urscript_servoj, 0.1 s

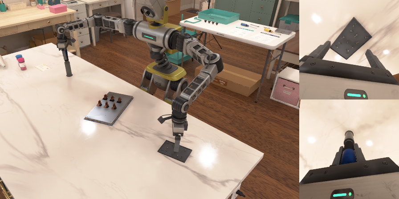R joints 82 88 -86 73 -89 86 -150, 353 -612 914, -1 0 -100, 71 71 0, 31. L joints 92 68 -115 73 -81 64 -47, 463 494 829, 7 -1 -100, -76 -65 -5, 110. Torso joints 393. Base. Camera 1246 1035 1683, -62 -56 -54, -67 74 0
servoj([1.4274, 1.5315, -1.5048, 1.2693, -1.5533, 1.5010, -2.6197]) # right
rq_move(183) # right
servoj([1.6059, 1.1841, -2.0131, 1.2661, -1.4167, 1.1126, -0.8204]) # left
rq_move(1) # left
set_torso([0.393])
set_base([0.000, 0.000, 0.0000])

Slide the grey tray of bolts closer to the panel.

servoj([1.4188, 1.5304, -1.5115, 1.2669, -1.5459, 1.4848, -2.6214]) # right
rq_move(255) # right
servoj([1.5809, 1.1444, -2.0075, 1.2109, -1.3995, 1.1473, -1.1518]) # left
set_torso([0.397])
set_base([0.000, 0.000, -0.0002])
